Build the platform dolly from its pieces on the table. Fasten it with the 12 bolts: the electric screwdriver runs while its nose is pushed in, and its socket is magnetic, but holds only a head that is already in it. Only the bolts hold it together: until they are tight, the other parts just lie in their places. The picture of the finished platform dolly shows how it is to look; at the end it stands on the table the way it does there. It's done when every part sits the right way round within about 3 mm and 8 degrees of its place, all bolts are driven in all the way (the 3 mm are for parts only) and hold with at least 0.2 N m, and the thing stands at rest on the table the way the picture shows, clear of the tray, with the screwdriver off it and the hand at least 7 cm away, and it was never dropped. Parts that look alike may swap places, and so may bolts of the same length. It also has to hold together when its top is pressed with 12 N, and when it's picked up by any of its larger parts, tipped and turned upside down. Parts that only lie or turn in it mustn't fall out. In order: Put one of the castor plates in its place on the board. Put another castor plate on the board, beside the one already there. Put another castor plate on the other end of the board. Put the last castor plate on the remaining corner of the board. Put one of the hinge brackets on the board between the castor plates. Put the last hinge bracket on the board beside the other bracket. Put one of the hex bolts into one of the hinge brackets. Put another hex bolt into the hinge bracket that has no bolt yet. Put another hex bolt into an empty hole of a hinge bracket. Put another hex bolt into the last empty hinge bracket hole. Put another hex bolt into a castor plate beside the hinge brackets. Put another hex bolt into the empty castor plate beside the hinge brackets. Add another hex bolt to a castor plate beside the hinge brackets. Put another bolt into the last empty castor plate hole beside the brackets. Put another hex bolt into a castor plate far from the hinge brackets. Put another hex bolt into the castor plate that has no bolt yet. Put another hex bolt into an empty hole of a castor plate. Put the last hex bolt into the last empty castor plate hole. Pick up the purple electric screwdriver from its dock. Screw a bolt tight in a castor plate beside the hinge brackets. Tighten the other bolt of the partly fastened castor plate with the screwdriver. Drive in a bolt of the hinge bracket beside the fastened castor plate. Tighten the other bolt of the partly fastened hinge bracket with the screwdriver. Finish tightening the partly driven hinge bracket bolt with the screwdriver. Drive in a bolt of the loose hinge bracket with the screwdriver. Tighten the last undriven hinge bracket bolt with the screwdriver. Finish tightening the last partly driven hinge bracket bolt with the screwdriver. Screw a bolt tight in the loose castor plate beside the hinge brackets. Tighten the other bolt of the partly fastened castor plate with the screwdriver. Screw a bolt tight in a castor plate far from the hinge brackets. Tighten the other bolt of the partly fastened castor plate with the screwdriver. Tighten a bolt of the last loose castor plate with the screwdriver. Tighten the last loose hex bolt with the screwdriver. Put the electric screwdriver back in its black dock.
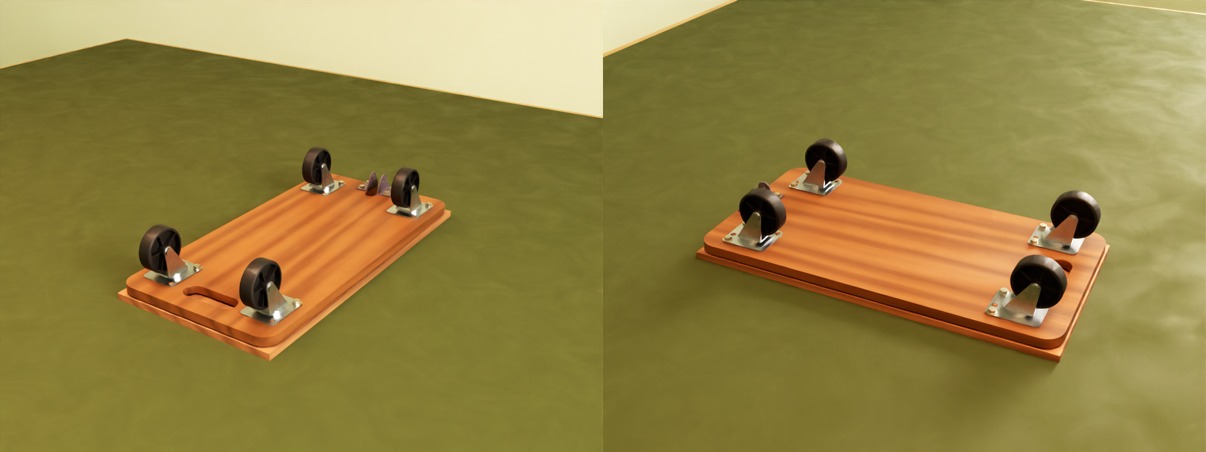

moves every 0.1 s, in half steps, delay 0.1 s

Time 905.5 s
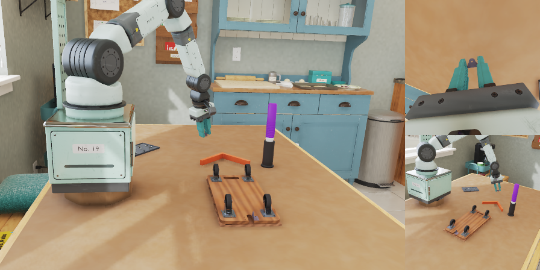C516 R509604609522594524430533436022e468479562

R537490389481476447500
R532494391478478449500e416506538
R523500391471478449500
R517502388464480448500e390560562
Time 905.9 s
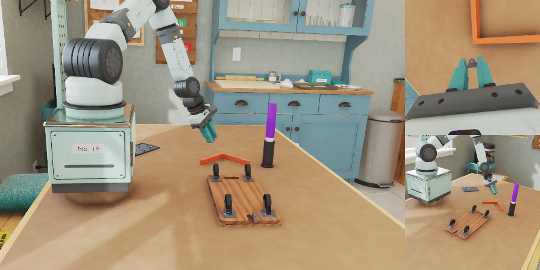C516 R516603583555582515461542418022e452480568

R514502387460482448500
R511506384456484450500
R503510386451486453500
R494520392448490456500e355678532
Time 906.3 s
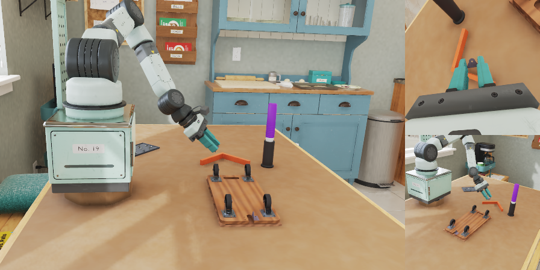C516 R517605561577564502481525405022e427502580

R490530405450494462500
R491538431462498472500
R495542458475498481500
R497538484488500493500
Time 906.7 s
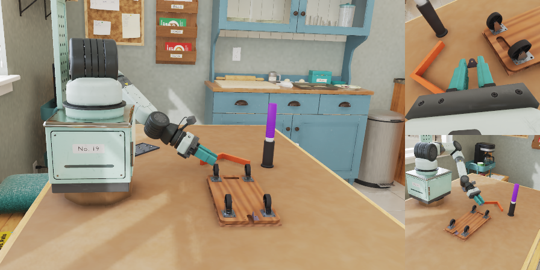C516 R516612546589545489488501401022e403537578

R496530497
R499518503
R500512500
R498506501
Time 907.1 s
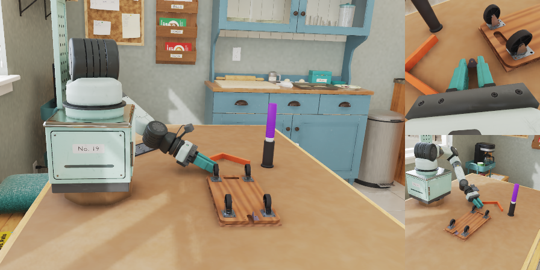C516 R516616546589544488487499401022e401543576

R498504501
R499504503
hold
R501502502
